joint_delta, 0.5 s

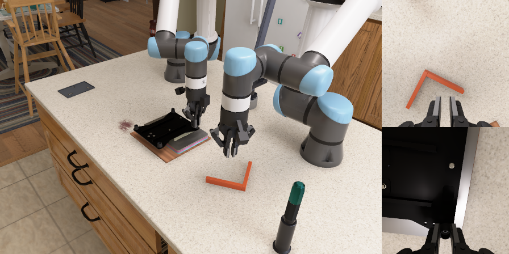R joints 44 17 113 131 89 126, 345 45 81, 0 2 -100, -99 -14 0, 14. L joints -6 -9 125 116 90 54, 461 328 172, 0 0 -100, 87 -50 0, 12. Camera 1036 817 761, -54 -62 -57, -76 65 1

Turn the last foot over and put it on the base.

R500502500502500500514
